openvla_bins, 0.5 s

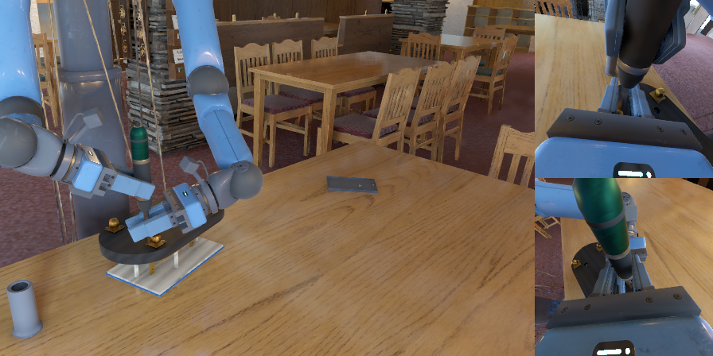R -222 14 863, 75 30 58, 47 37 -80, 30. L -242 93 891, -88 40 -24, -40 -39 83, 22. Base. Camera 573, 3 -92 -38

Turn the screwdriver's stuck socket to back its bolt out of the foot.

128 128 128 128 128 128 0 128 128 128 128 128 128 0 128 128 128
